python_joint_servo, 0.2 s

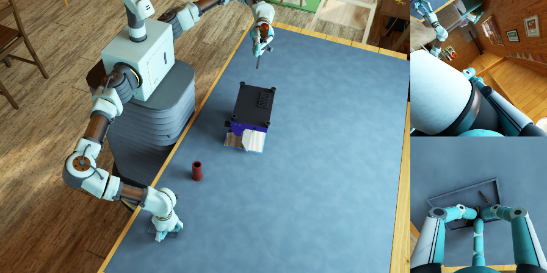R joints 102 80 -126 99 -114 77 -148, 383 -516 763, 0 0 -100, 83 -56 0, 10, tips 0 -13 132, 11 7 133, -11 6 131. L joints 113 62 -103 112 -1 32 -2, 489 109 1206, 24 -97 1, 97 24 0, 15, tips 0 -15 144, 11 -10 154, -15 -8 155. Torso joints 291. Base. Camera 718 -947 2034, -24 57 -79, 92 40 1
right.servo_j([1.774, 1.389, -2.199, 1.732, -1.987, 1.346, -2.583])
right.gripper.move(0.010)
right.move_thumb(0.000, -0.013, 0.132)
right.move_index(0.011, 0.007, 0.133)
right.move_middle(-0.011, 0.006, 0.131)
left.servo_j([1.965, 1.087, -1.791, 1.949, -0.026, 0.561, -0.033])
left.gripper.move(0.015)
left.move_thumb(0.000, -0.015, 0.144)
left.move_index(0.011, -0.010, 0.154)
left.move_middle(-0.015, -0.008, 0.155)
torso.move(0.291)
base.move(0.000, 0.000, 0.000)

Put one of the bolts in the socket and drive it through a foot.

right.servo_j([1.767, 1.388, -2.201, 1.725, -1.978, 1.337, -2.587])
right.gripper.move(0.004)
right.move_thumb(0.000, -0.010, 0.130)
right.move_index(0.006, 0.004, 0.130)
right.move_middle(-0.008, 0.005, 0.130)
left.servo_j([1.978, 1.084, -1.801, 1.947, -0.035, 0.563, -0.021])
left.gripper.move(0.032)
left.move_thumb(0.001, -0.043, 0.120)
left.move_index(0.010, 0.005, 0.151)
left.move_middle(-0.016, 0.008, 0.152)
